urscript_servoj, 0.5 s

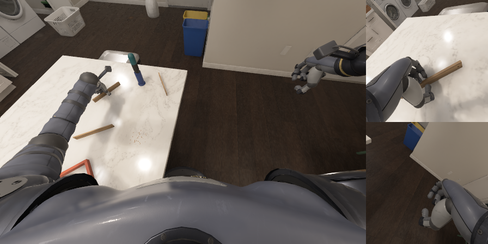R joints -9 77 30 131 67 -89 44, 419 -401 274, 0 0 -100, 98 -21 0, 17, tips 17 25 107, 17 69 108, 7 44 74, -10 40 66, -22 39 59. L joints 36 41 -30 70 19 -66 66, 644 458 6, 11 -9 -99, -65 -76 0, 9, tips 17 -30 106, 18 -64 108, 6 -43 73, -10 -40 66, -22 -39 59. Torso joints 664. Base. Camera 114 -2 596, 47 -1 -89, -2 -100 0
servoj([-0.1485, 1.3471, 0.5289, 2.2846, 1.1674, -1.5450, 0.7659]) # right
rq_move(210) # right
set_thumb([0.017, 0.025, 0.107]) # right
set_index([0.017, 0.069, 0.108]) # right
set_middle([0.007, 0.044, 0.074]) # right
set_ring([-0.010, 0.040, 0.066]) # right
set_little([-0.022, 0.039, 0.059]) # right
servoj([0.6244, 0.7103, -0.5244, 1.2200, 0.3389, -1.1497, 1.1552]) # left
rq_move(232) # left
set_thumb([0.017, -0.030, 0.106]) # left
set_index([0.018, -0.064, 0.108]) # left
set_middle([0.006, -0.043, 0.073]) # left
set_ring([-0.010, -0.040, 0.066]) # left
set_little([-0.022, -0.039, 0.059]) # left
set_torso([0.664])
set_base([0.000, 0.000, 0.0000])

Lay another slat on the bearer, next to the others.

set_thumb([0.017, 0.024, 0.107]) # right
set_little([-0.021, 0.039, 0.059]) # right
servoj([0.6444, 0.7053, -0.5229, 1.1742, 0.3471, -1.1267, 1.1294]) # left
rq_move(253) # left
set_thumb([0.018, -0.035, 0.104]) # left
set_index([0.018, -0.059, 0.106]) # left
set_middle([0.006, -0.043, 0.068]) # left
set_ring([-0.010, -0.040, 0.060]) # left
set_little([-0.020, -0.039, 0.054]) # left
set_base([0.000, 0.000, -0.0004])
